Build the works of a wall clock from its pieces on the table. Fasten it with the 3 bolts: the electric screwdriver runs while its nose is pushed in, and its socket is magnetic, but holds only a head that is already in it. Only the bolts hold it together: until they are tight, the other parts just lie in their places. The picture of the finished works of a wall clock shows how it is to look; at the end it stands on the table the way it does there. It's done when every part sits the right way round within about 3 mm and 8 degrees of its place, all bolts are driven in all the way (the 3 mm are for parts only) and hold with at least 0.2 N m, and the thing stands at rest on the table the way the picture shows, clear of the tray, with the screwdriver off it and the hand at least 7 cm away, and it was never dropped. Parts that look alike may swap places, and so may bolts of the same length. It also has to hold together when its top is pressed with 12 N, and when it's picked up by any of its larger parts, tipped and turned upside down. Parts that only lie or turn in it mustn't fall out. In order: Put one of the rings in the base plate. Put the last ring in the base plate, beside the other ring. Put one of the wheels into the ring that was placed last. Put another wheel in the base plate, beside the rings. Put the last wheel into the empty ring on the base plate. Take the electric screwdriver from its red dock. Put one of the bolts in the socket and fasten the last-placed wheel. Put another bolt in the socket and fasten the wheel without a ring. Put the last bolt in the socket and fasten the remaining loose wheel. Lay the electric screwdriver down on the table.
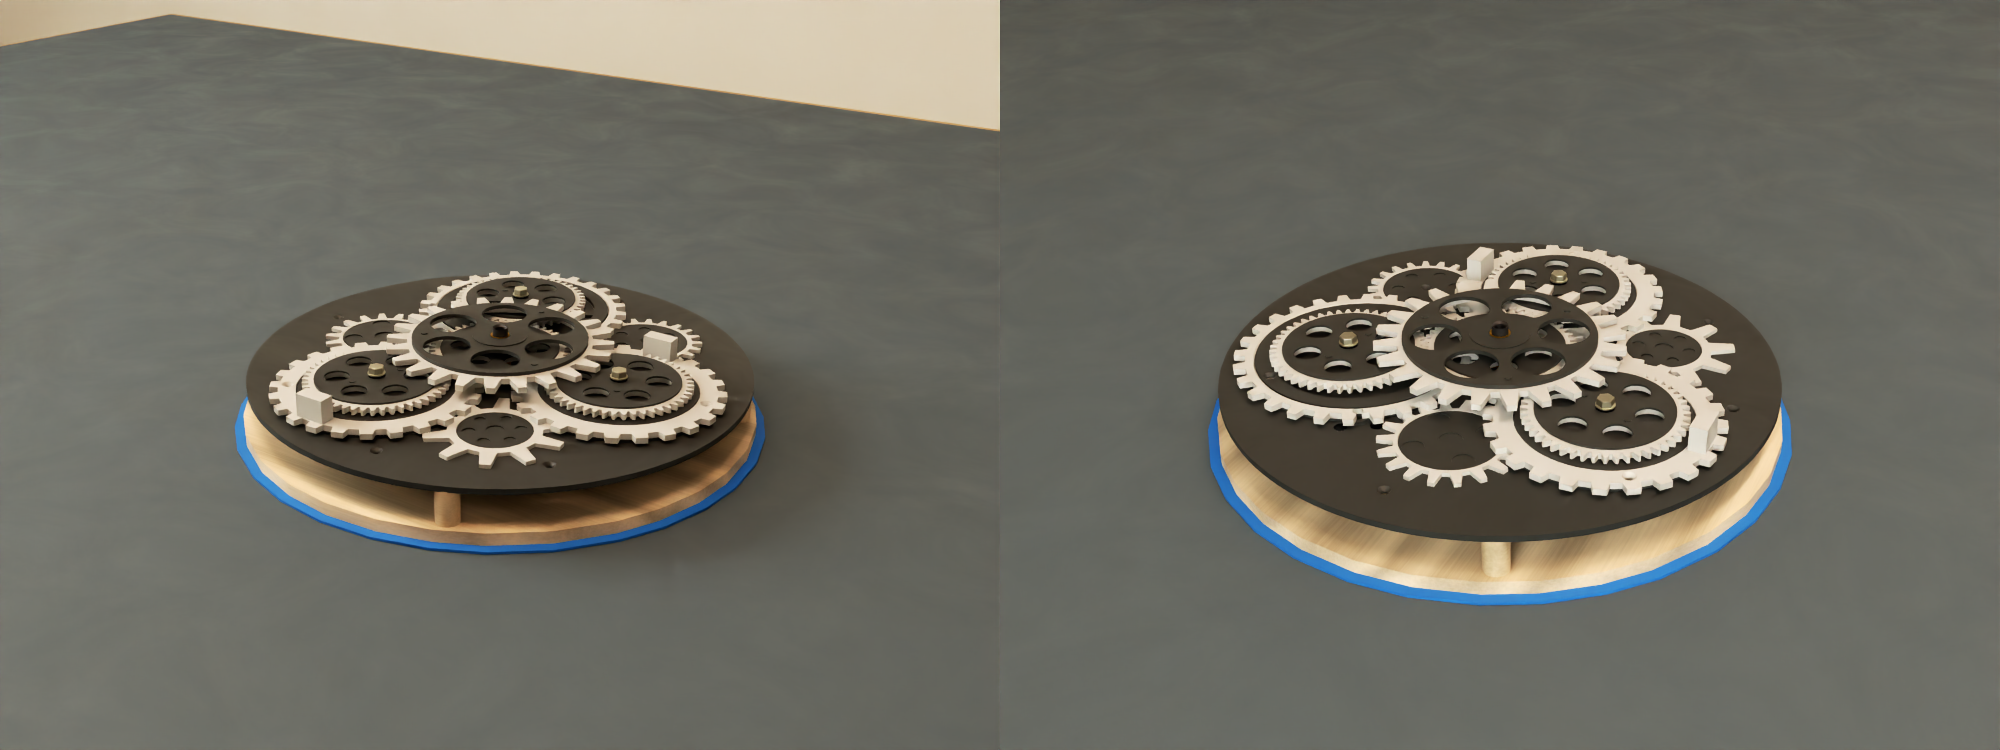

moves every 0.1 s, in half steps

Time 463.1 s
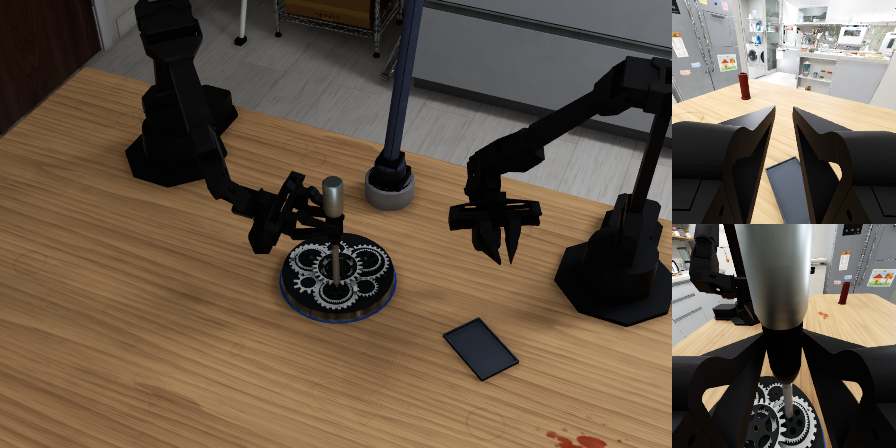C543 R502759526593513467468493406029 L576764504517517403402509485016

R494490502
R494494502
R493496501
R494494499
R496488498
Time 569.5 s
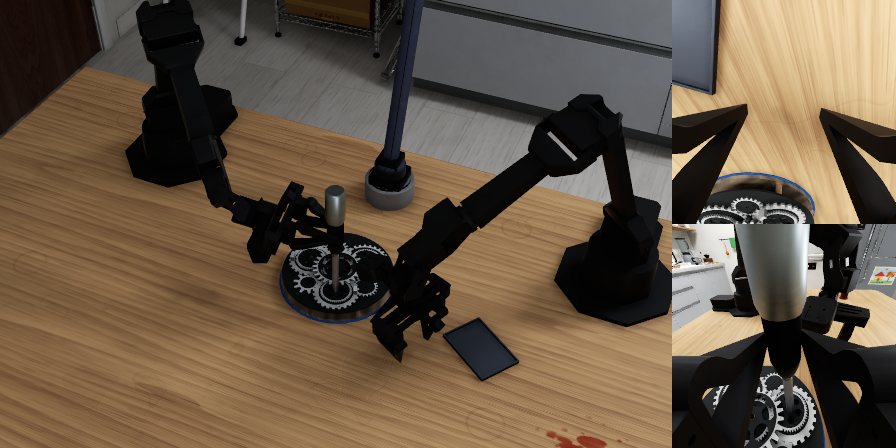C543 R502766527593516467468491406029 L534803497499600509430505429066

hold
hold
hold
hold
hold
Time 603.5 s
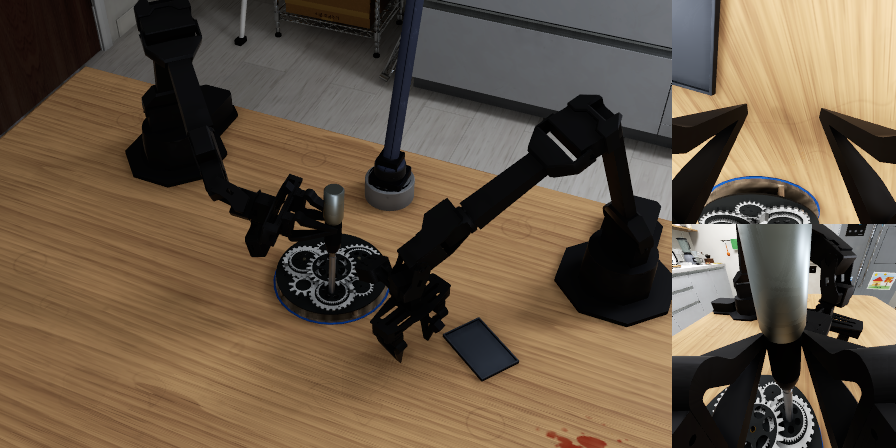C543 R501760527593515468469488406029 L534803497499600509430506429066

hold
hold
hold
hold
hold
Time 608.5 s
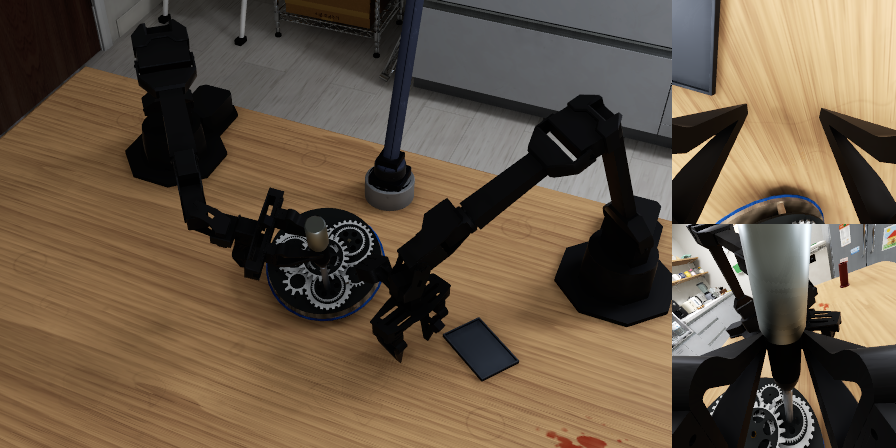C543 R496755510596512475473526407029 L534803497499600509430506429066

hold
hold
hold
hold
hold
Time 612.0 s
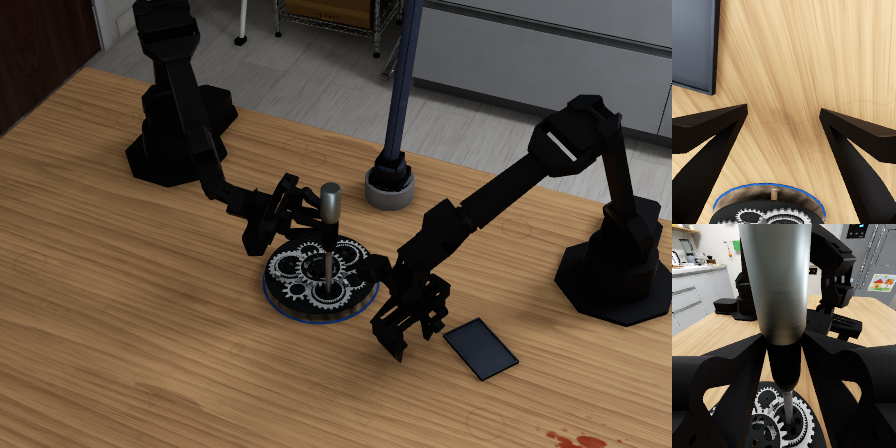C543 R500760527594514468470488406029 L534803497499600509430506429066

R505474506
hold
R505474506
hold
hold
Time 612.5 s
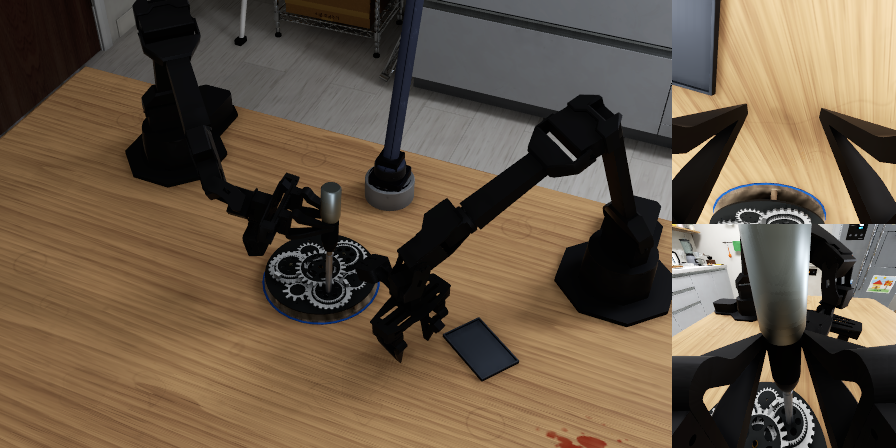C543 R500760528594514468469487406029 L534803497499600509430506429066

hold
hold
hold
hold
hold
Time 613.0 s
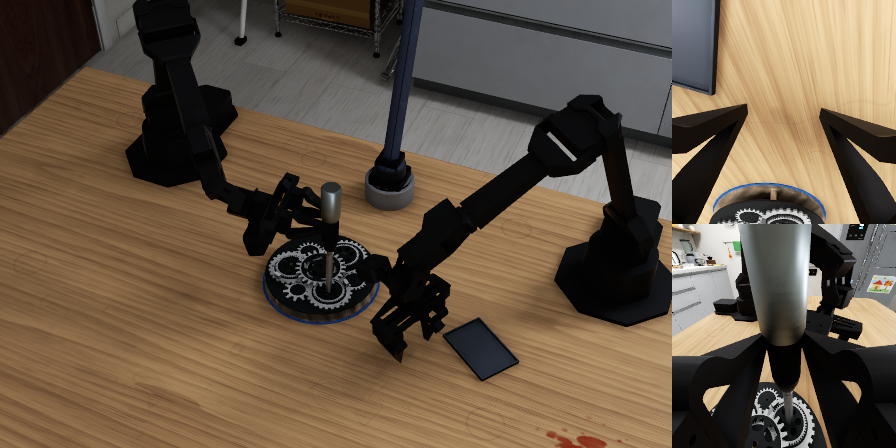C543 R500760528594513468469487406029 L534803497499600509430506429066

hold
hold
hold
hold
hold
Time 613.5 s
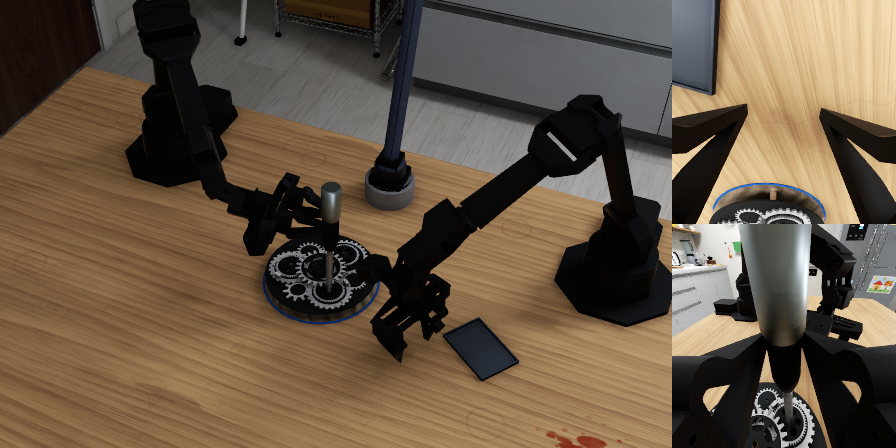C543 R500760528594513468470487406029 L534803497499600509430506429066

hold
hold
hold
hold
hold
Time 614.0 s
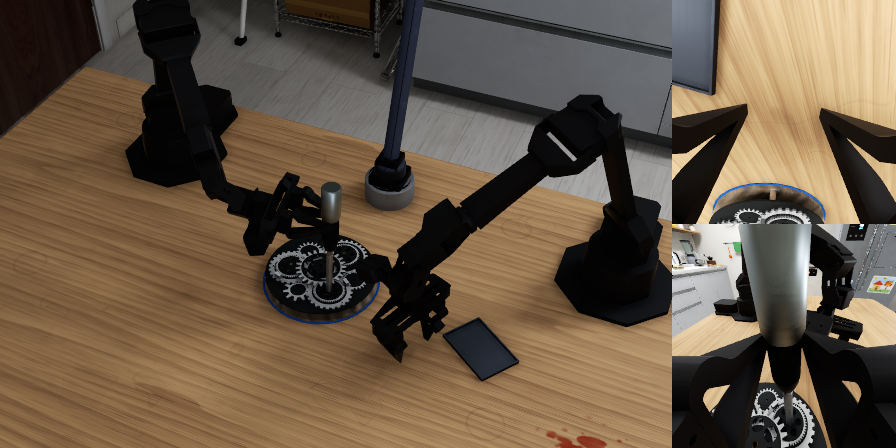C543 R500760528594513468470487406029 L534803497499600509430506429066

hold
hold
hold
hold
hold
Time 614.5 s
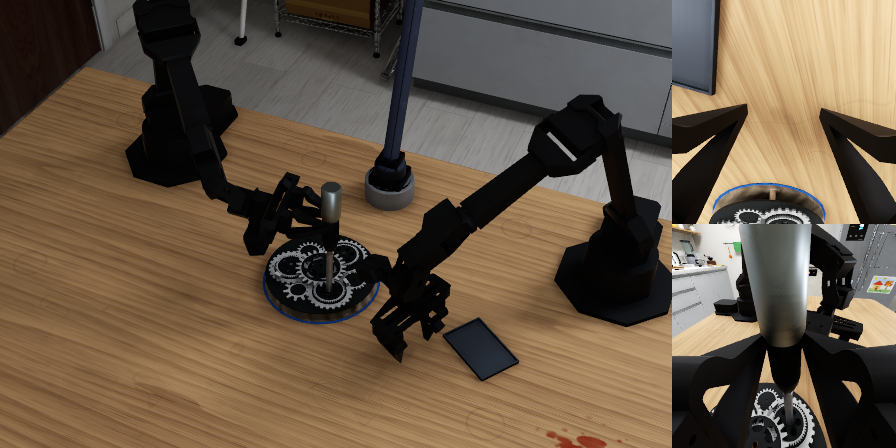C543 R500760528594513468470487406029 L534803497499600509430506429066

hold
hold
hold
hold
hold
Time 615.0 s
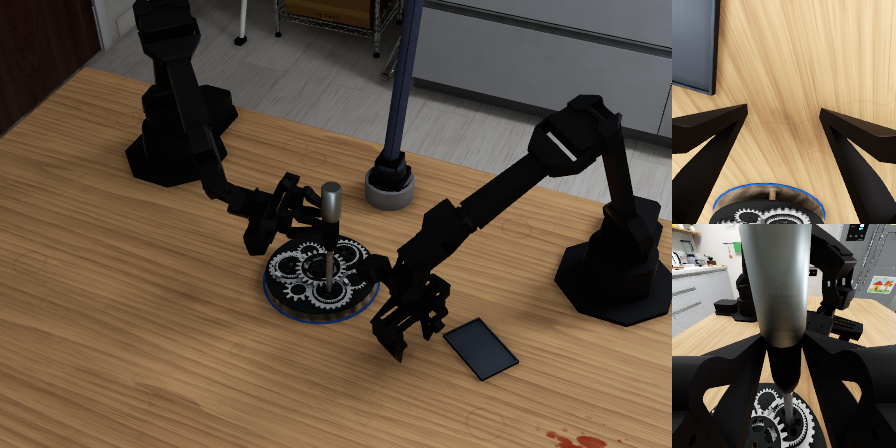C543 R500760528594513468470487406029 L534803497499600509430506429066

hold
hold
hold
hold
hold
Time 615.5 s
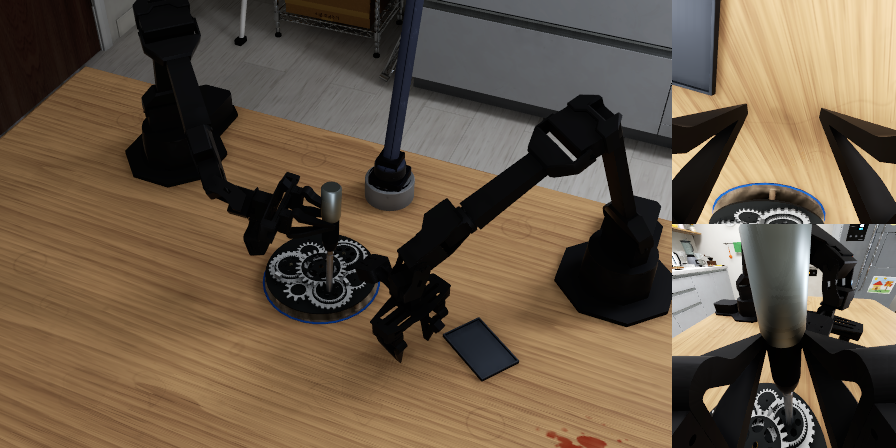C543 R500759528594513468470487406029 L534803497499600509430506429066

hold
hold
hold
hold
R501478504
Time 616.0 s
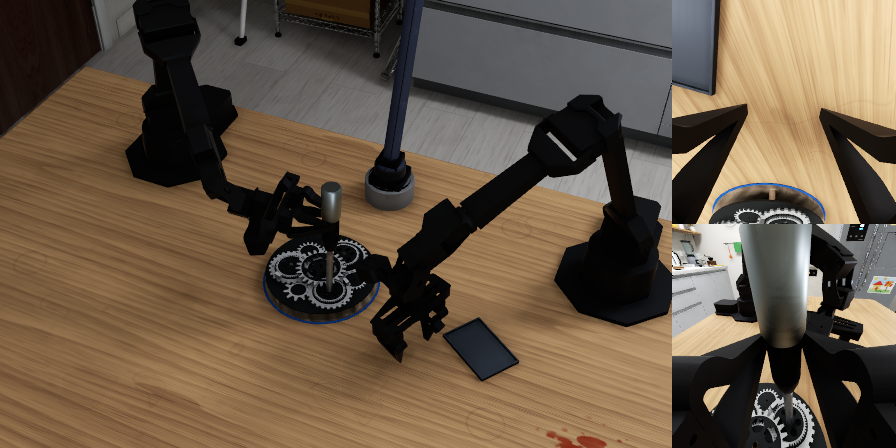C543 R500759528594513468470487406029 L534803497499600509430506429066

hold
hold
hold
hold
hold
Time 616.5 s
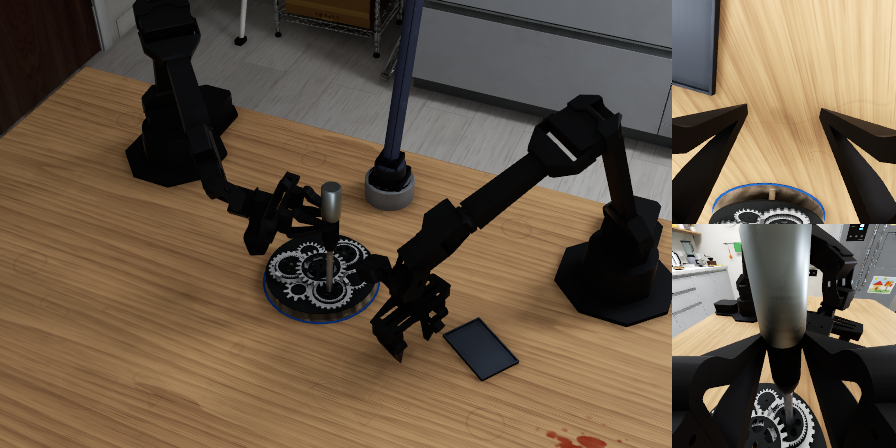C543 R500759528594513468470487406029 L534803497499600509430506429066

hold
hold
hold
hold
hold
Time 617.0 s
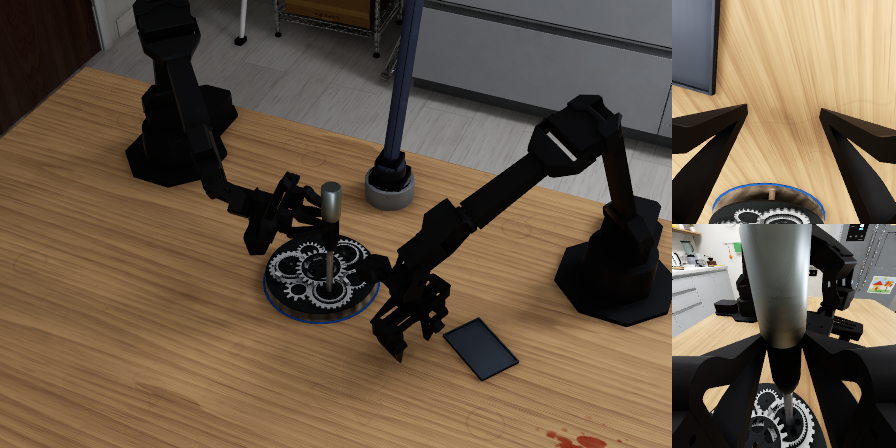C543 R500759528594513468470487406029 L534803497499600509430506429066

hold
hold
hold
hold
hold
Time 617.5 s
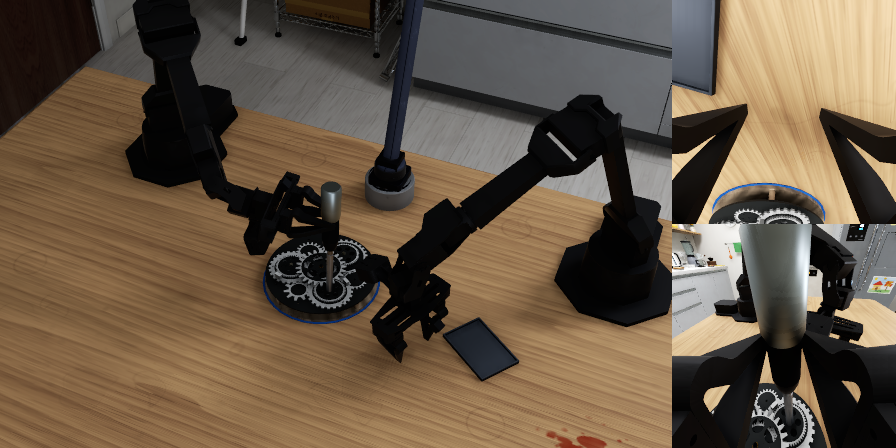C543 R500759528594513468470487406029 L534803497499600509430506429066

hold
hold
hold
hold
hold
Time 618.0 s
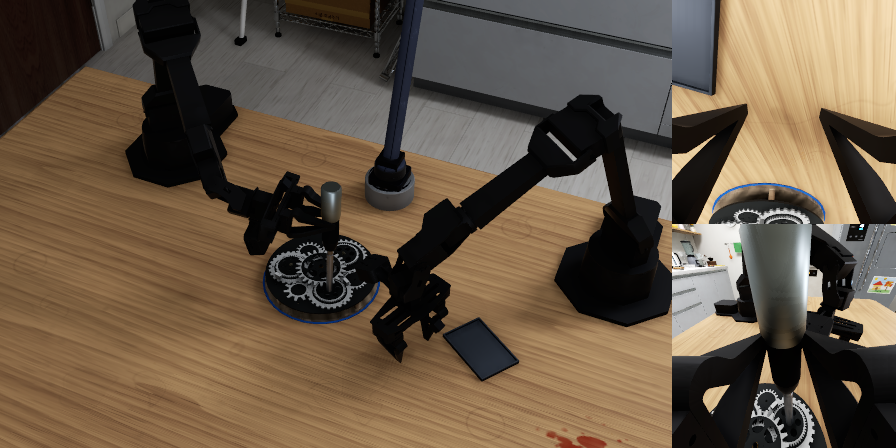C543 R500759528594513468470487406028 L534803497499600509430506429066

hold
hold
hold
hold
hold
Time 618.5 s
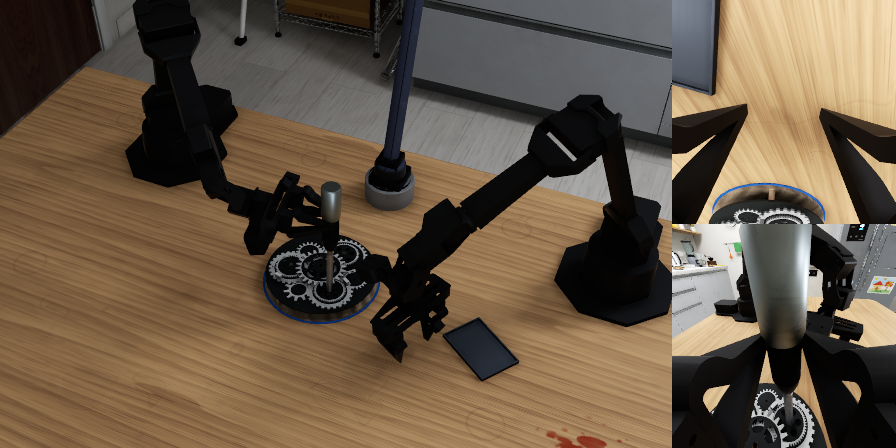C543 R500759528594513468470487406029 L534803497499600509430506429066

hold
hold
hold
hold
hold
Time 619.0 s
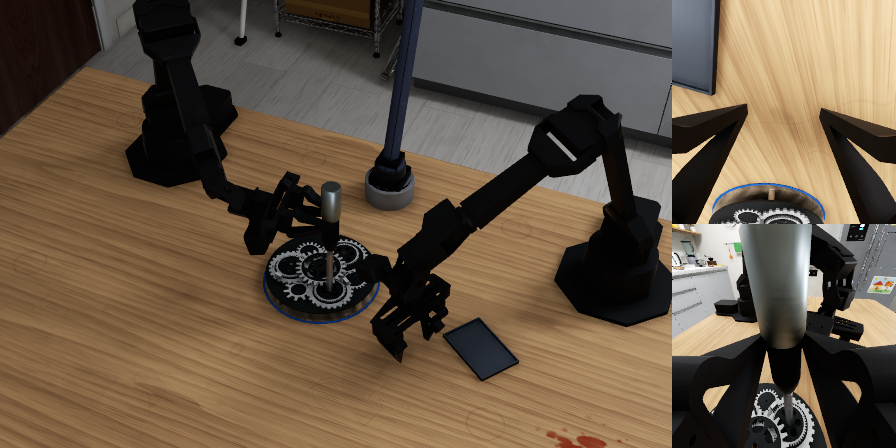C543 R500759528594513468470487406029 L534803497499600509430506429066

hold
hold
hold
hold
hold
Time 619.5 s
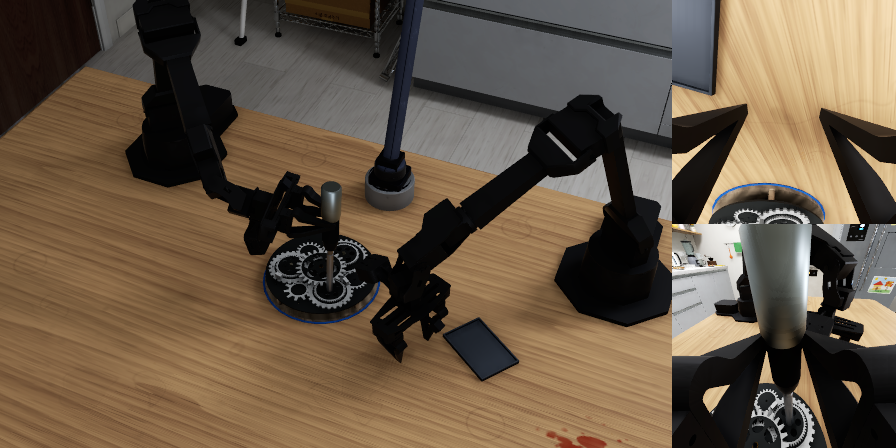C543 R500759528594513468470487406029 L534803497499600509430506429066

hold
hold
hold
hold
hold
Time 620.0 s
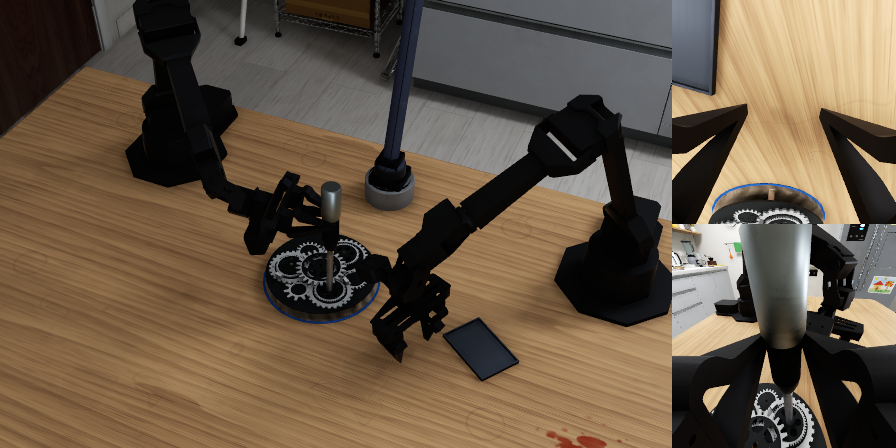C543 R500759528594513468470487406029 L534803497499600509430506429066

hold
hold
hold
hold
hold
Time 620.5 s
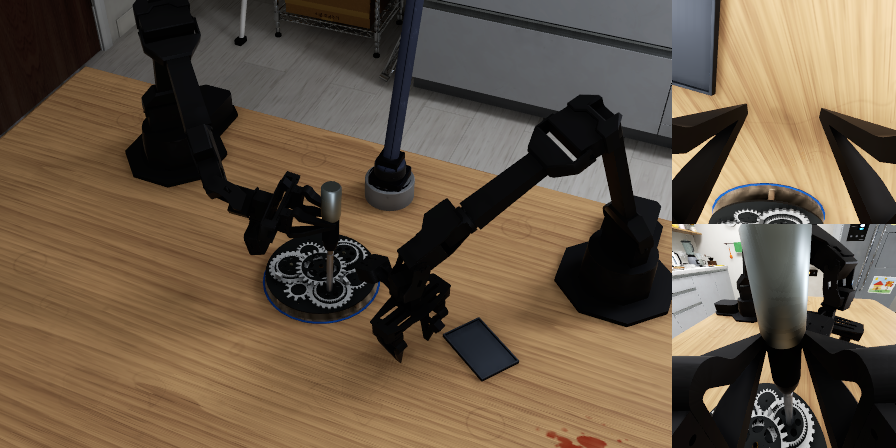C543 R500759528594513468470487406029 L534803497499600509430506429066

hold
hold
hold
hold
hold
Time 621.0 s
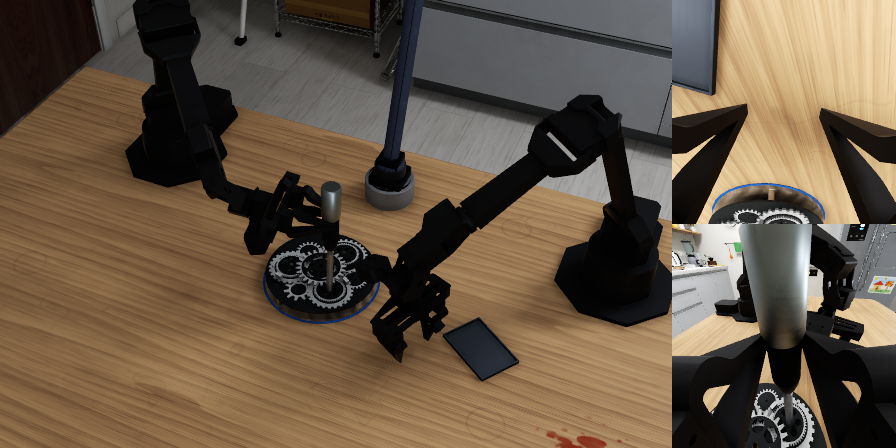C543 R500759528594513468470487406029 L534803497499600509430506429066

hold
hold
L496478501497502505470
L496456508496508508500
L506436523496518511460
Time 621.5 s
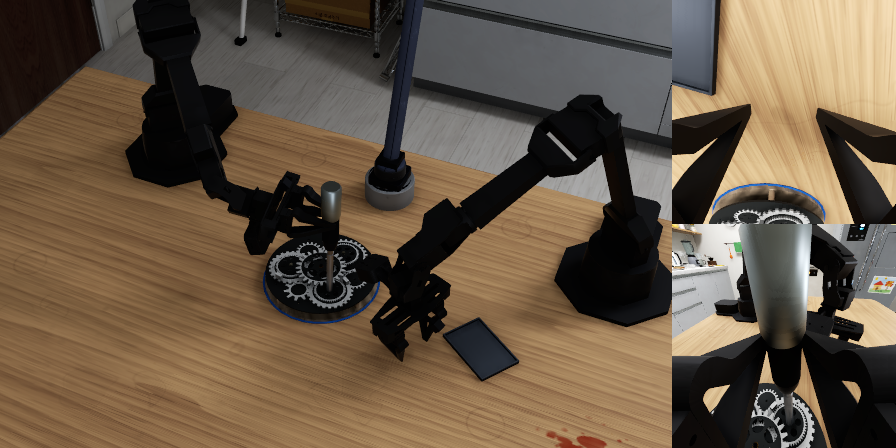C543 R500759528594513468470487406029 L534803498499600509429506430055

L523416545494532512460
L541406564494544512460
L551410580494556512463
L544418588493562511500
L514430591489564512500
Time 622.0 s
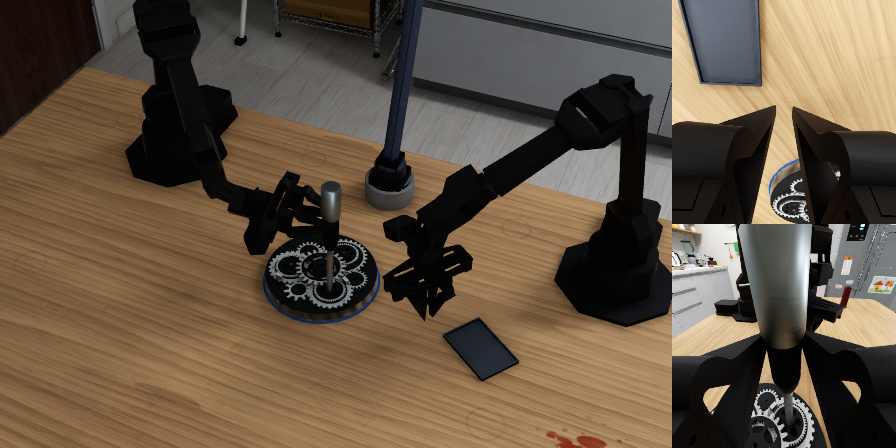C543 R500759528594513468470487406029 L541793508498600508414502450015

L481446595486564508500
L453470601485564504500
L438484611484564502500
L430492620484562502500
L432498626484560502500
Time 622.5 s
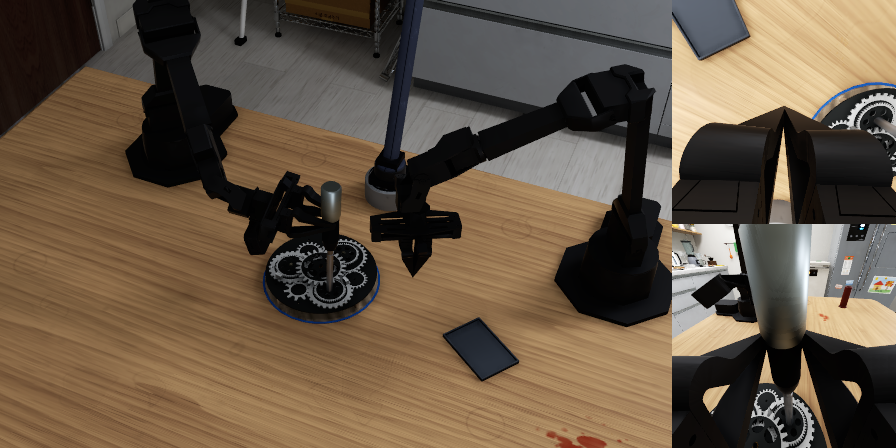C543 R500759528594513468470487406029 L535788529498600500400498494000

L435490626484554502500
L430486617485546504500
L416488600487530506500
L400496583488516507500
L381508569489502506500
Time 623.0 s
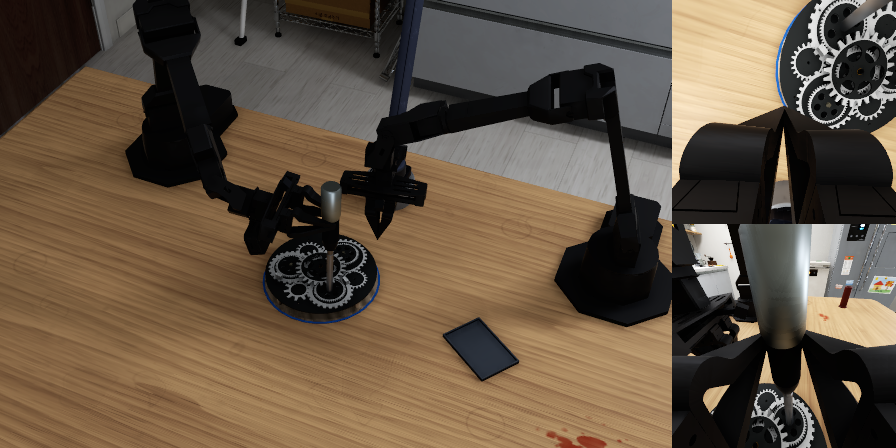C543 R500759528594513468470487406029 L521788550496600491402498522000

L372518561491494507500
L377526555491490507500
L395532548493490508500
L421534535495492507500
L449536523
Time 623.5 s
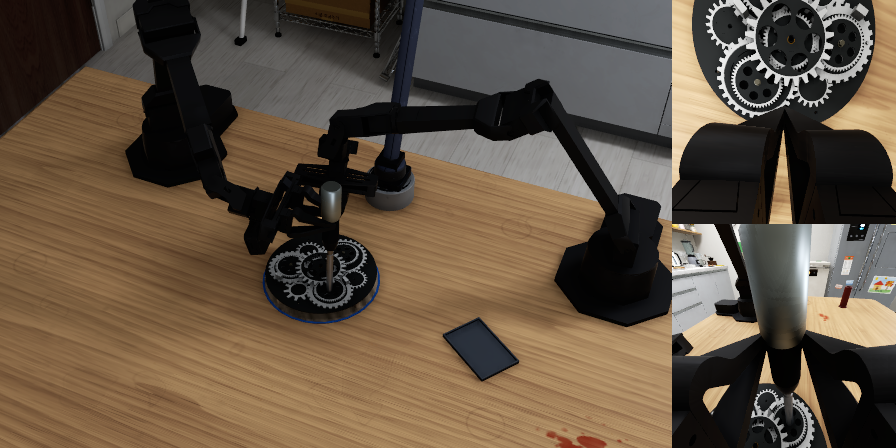C543 R500759528594513468470487405029 L500795561494599485401496516000

L476532512497498502500
L491526505
L494516502
L496510501
L497510502
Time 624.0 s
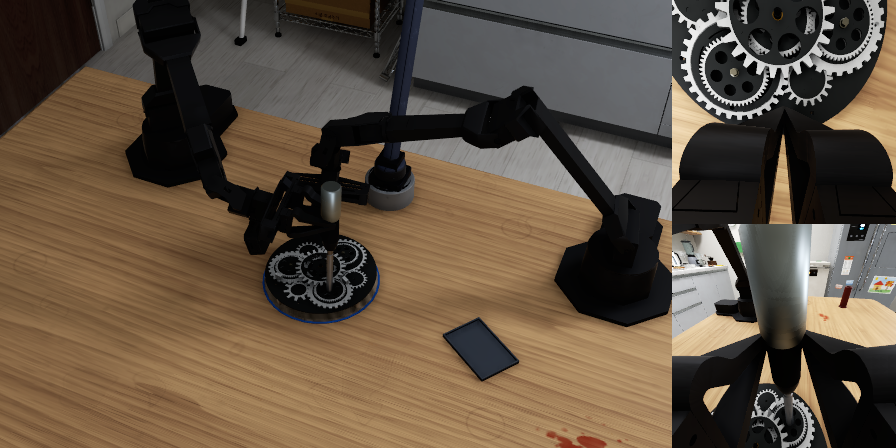C543 R500759528594513468470487406029 L498801562494599484401496516000

L497508502
L500506503
L500506503500498500500
L500506503
L501508504
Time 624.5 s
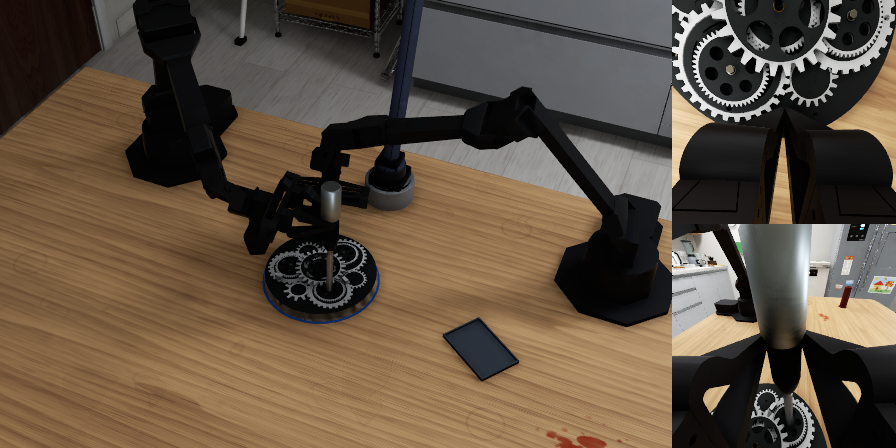C543 R500759528594513468470487405028 L498803562494598484401496515000

L502512503500500497500
L505514503
L505518503
L508520504499500496500
L508524504
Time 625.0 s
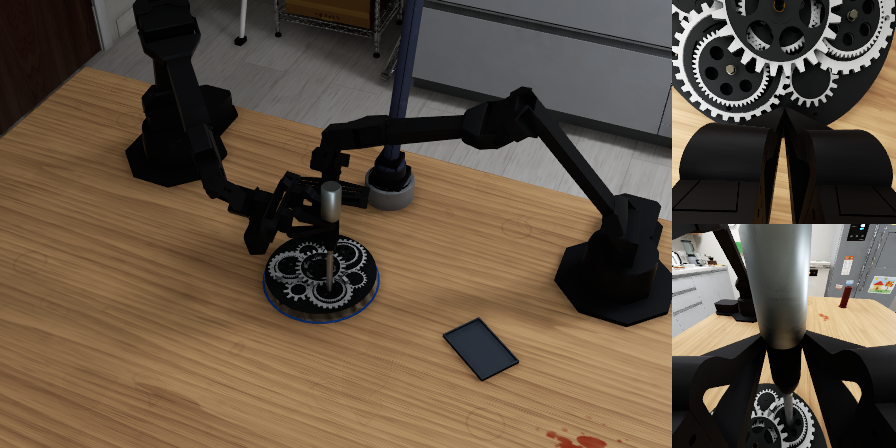C543 R500759528594513468470487406029 L498803562494598484401496515000

L510526503499500493500
L511530501
L511532501
L514536502501500492500
L514538502500500490500
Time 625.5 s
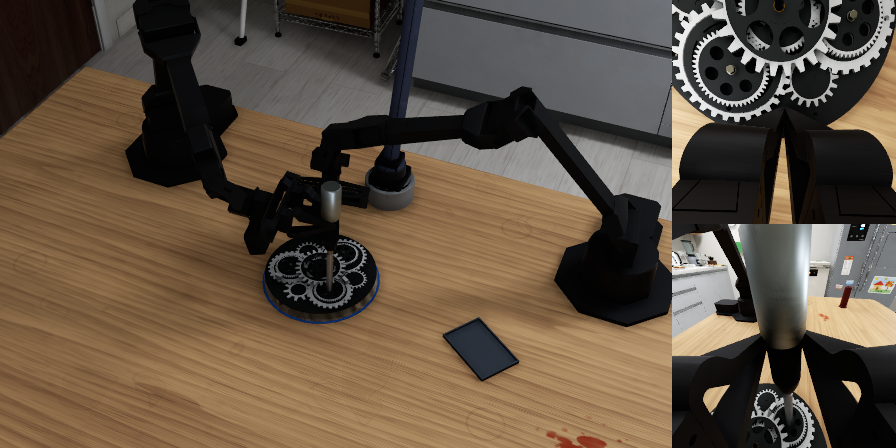C543 R500759528594513468470487405029 L498803562494598483401496515000

L516542500
L517544502
L518548501500500487500
L520552502
L521554501
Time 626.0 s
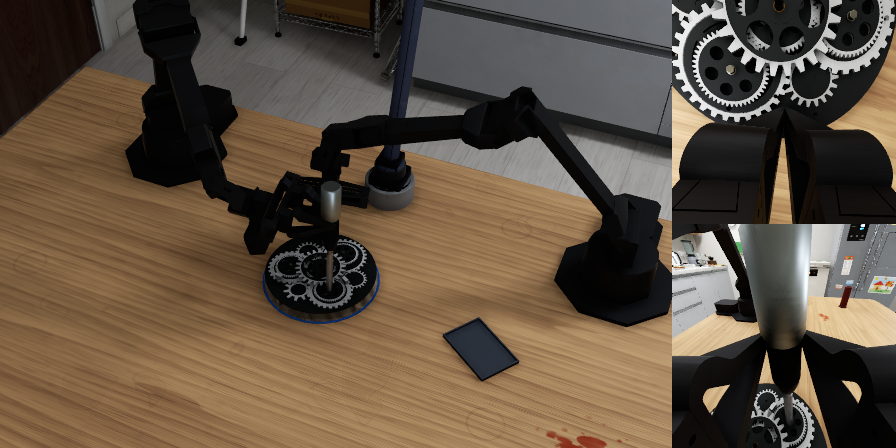C543 R500759528594513468470487406029 L498803562494598483401496515000

L521558501500500484500
L524560501
L524562501
hold
L526564500
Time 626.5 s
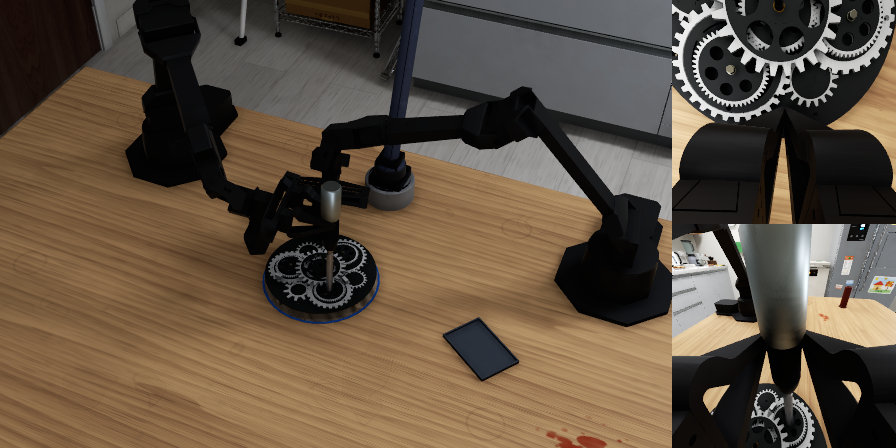C543 R500759528594513468470487406029 L498803562494598483401496515000

hold
hold
hold
hold
hold
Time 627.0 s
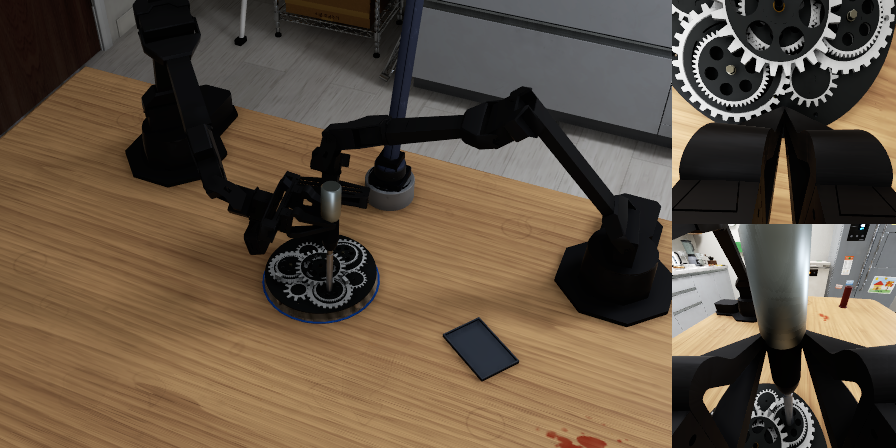C543 R500759528594513468470487405029 L498803562494598483401496515000

hold
L526564500499498483500
hold
hold
hold
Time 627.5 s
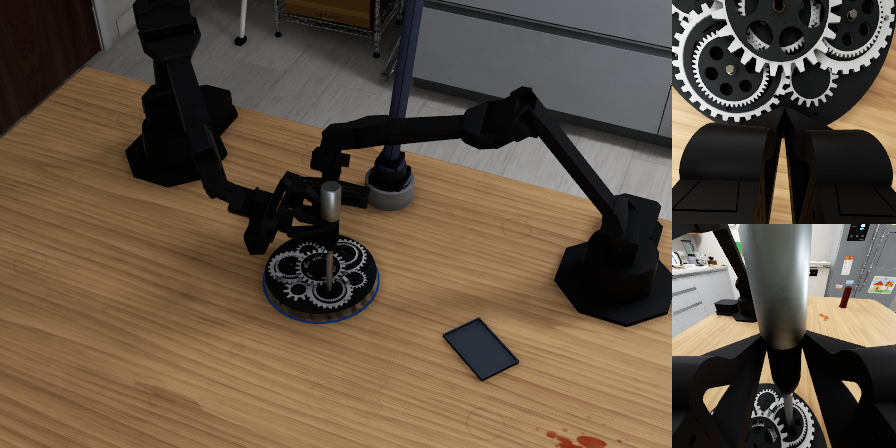C543 R500759528594513468470487406029 L498803562494598483401496515000

hold
hold
hold
hold
hold
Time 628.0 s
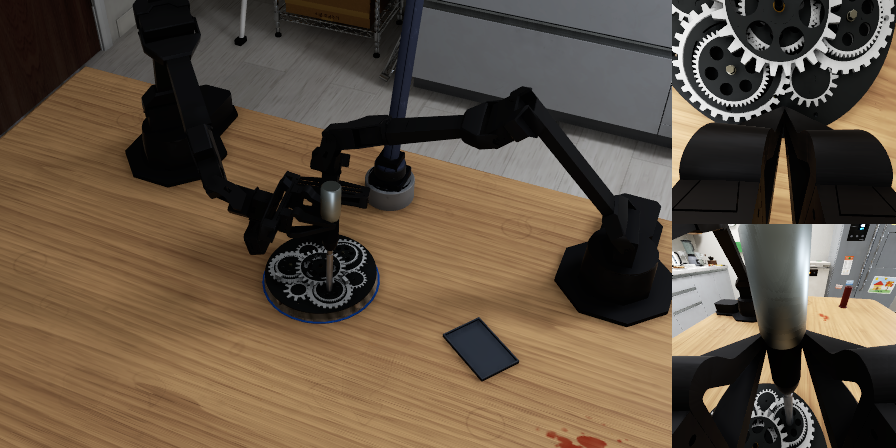C543 R500759528594513468470487406029 L498803562494598483401496515000

hold
hold
hold
hold
hold
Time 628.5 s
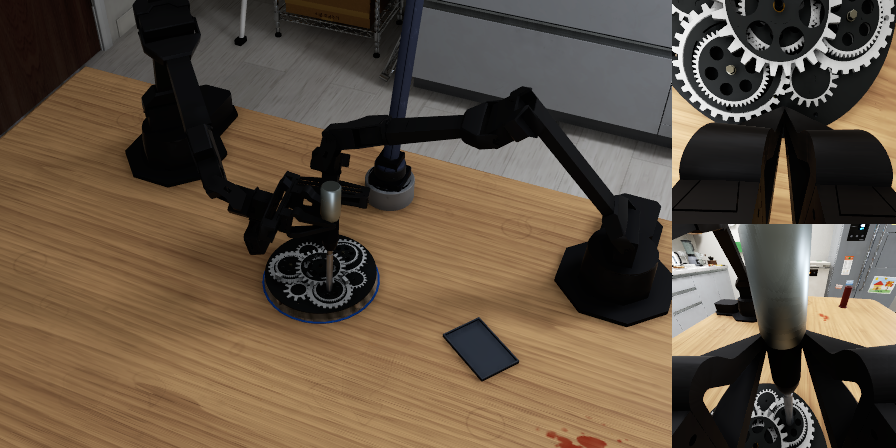C543 R500759528594513468470487405029 L498803562494598483401496515000

hold
hold
hold
hold
hold
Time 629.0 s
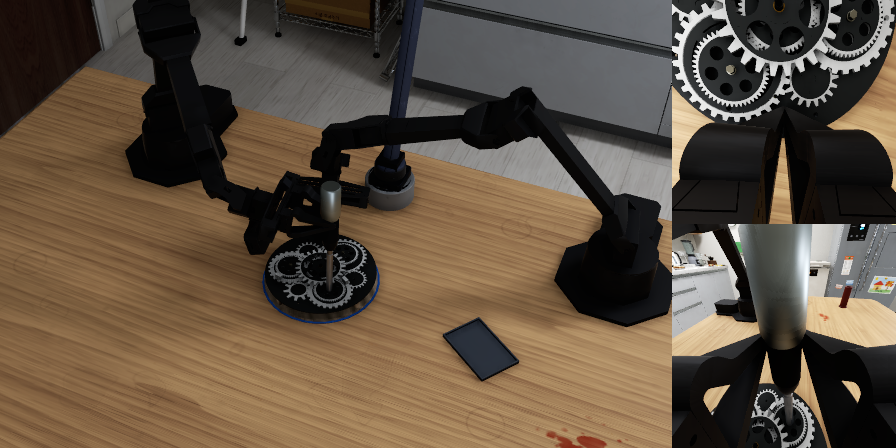C543 R500759528594513468470487406029 L498803562494598483401496515000

hold
hold
hold
hold
hold
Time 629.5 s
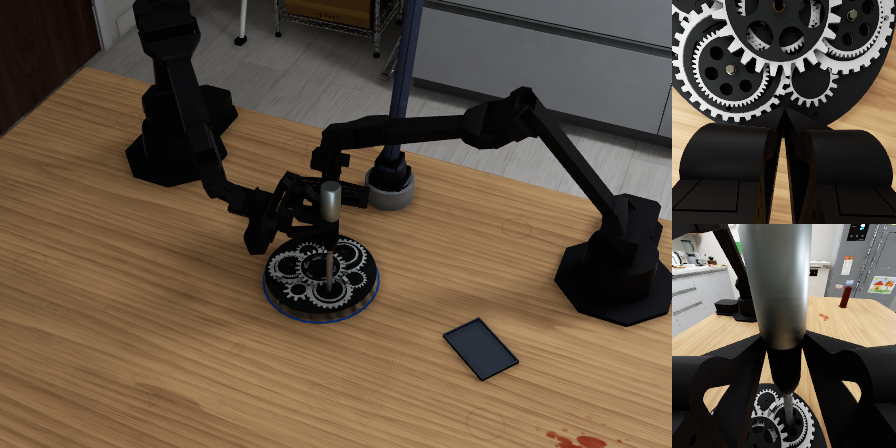C543 R500759528594513468470487406029 L498803562494598483401496515000

hold
hold
hold
hold
hold
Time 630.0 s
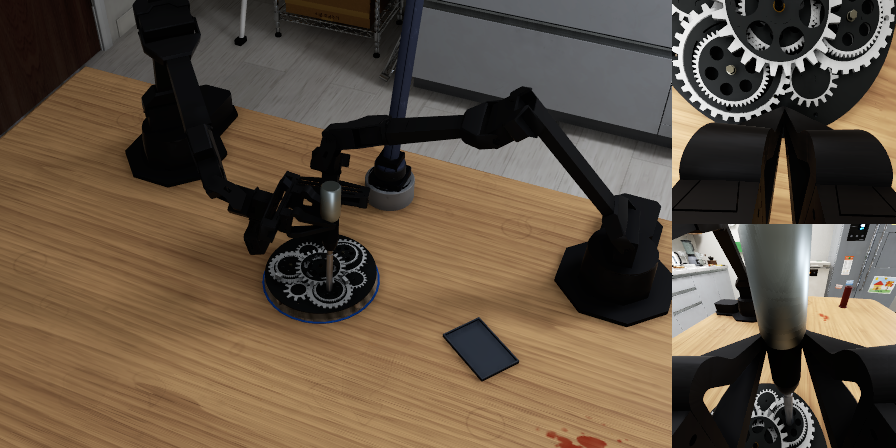C543 R500759528594513468470487405029 L498803562494598483401496515000

hold
hold
hold
hold
hold
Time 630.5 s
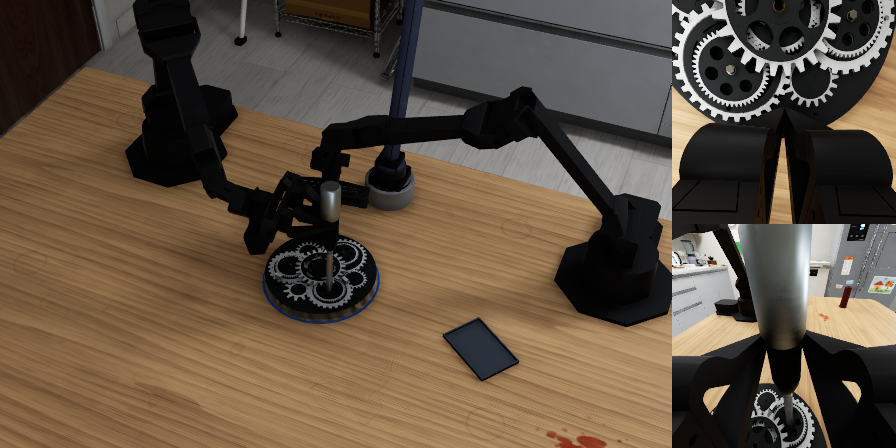C543 R500759528594513468470487406029 L498803562494598483401496515000

hold
R502478499 L524562501
R502476496498500494500 L521558501500498484500
R500474490502500493500 L520552502500498487500
R499476483507500492500 L517544502501500489500
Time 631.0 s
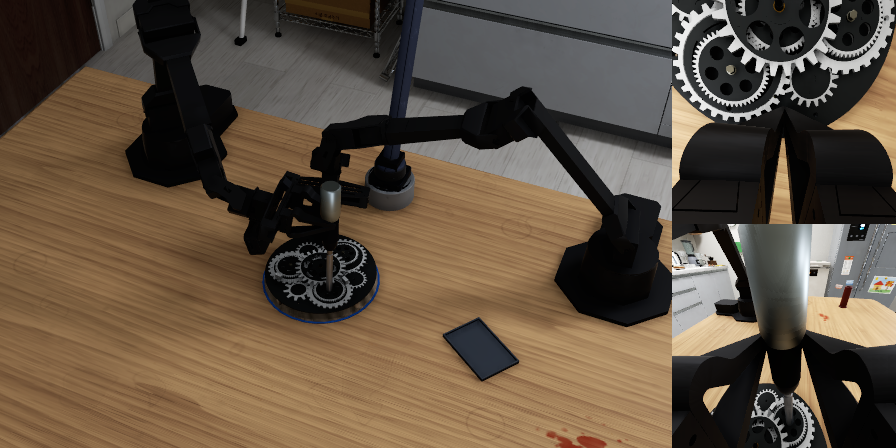C543 R500759528594513468470488405028 L498803562494598483401496515000

R497476474513498490500 L515540503
R492476468518498488500 L514536502501500492500
R489476460523500487500 L512534503
R487476454528504483500
R482476448530506483500
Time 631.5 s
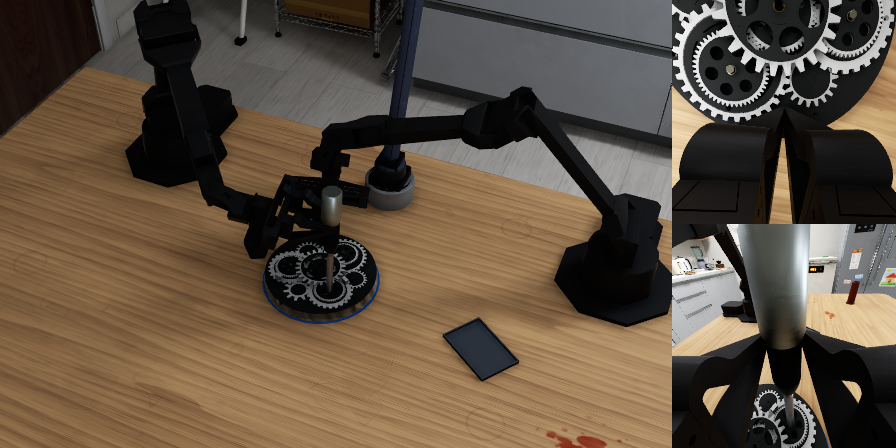C543 R501759526596514474475494403029 L498803562494598483401496515000

R478476446530510483500
R476476448527512486500
R473476450
hold
hold
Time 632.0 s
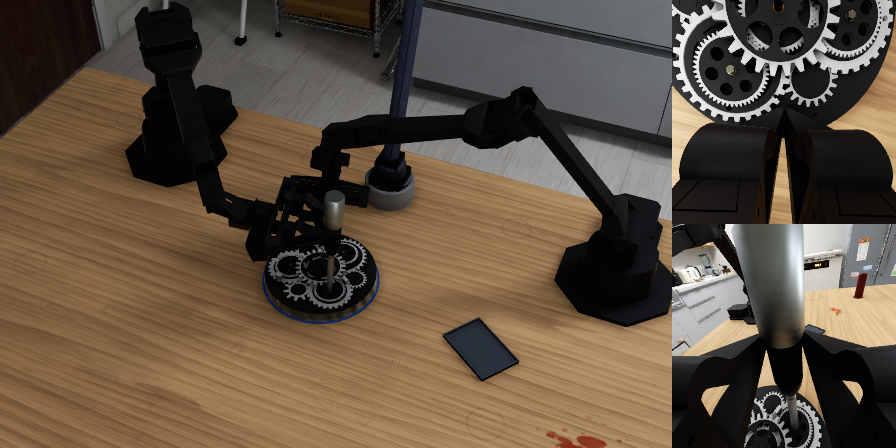C543 R502759524597514478478502403030 L498803562493598483401496515000

R471478457516516488500
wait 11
R471478457
hold
hold
hold
hold
hold
